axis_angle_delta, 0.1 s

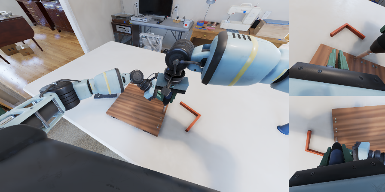R 495 -14 910, 0 0 -100, 0 100 0, 32. L 568 -6 816, 0 -79 -62, -100 0 0, 9. Base. Head 14 50. Camera 205 19 1257, 62 16 -77, 24 -97 0

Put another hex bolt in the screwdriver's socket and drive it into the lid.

right position: 0.0 0.0 -0.3; rotation: 0.61 0.79 -0.05 0.1; gripper: 0.0
left position: 0.0 0.0 -0.7; gripper: 1.0
base: 0.0 0.0 0.0
head: 0.1 0.0
